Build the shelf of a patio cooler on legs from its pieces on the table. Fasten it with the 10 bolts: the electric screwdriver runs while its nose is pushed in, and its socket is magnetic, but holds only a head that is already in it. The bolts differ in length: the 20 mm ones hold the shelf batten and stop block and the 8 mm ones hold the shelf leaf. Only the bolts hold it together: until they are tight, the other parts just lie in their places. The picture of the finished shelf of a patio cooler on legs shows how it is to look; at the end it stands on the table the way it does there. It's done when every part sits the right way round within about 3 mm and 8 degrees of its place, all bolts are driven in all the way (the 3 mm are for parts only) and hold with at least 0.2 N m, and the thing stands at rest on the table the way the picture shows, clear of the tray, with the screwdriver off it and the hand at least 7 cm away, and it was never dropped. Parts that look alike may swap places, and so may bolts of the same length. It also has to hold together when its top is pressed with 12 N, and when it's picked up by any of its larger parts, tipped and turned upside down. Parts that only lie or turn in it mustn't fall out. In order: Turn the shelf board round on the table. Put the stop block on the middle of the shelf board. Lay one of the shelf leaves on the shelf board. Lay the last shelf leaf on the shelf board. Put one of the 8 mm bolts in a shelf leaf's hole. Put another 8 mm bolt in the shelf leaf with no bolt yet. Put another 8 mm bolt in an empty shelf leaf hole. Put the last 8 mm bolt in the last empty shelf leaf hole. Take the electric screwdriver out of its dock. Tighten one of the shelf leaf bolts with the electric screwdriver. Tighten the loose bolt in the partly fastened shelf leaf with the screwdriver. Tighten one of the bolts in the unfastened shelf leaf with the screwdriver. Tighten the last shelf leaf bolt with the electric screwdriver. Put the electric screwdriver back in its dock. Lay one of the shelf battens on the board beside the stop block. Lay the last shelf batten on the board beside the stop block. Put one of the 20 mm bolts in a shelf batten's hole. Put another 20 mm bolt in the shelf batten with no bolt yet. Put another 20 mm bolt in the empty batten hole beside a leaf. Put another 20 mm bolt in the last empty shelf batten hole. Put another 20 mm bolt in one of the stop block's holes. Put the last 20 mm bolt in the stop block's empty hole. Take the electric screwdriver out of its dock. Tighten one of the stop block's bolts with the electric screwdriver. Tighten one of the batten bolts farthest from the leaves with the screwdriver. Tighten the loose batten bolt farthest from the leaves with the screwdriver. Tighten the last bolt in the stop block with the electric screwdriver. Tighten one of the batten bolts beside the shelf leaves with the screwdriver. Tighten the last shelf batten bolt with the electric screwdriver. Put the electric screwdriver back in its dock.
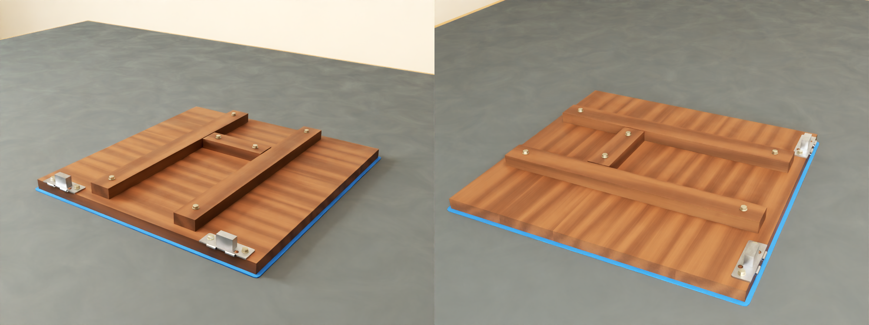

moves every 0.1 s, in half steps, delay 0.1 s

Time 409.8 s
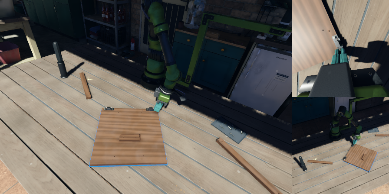C539 R525644406478597505516498599006e508526440

hold
R500500500500500500500
hold
hold
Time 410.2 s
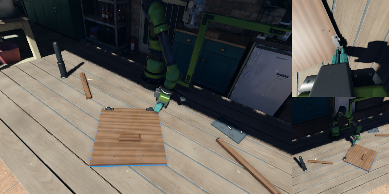C539 R525644406478597506516498599006e508526440

hold
hold
hold
hold
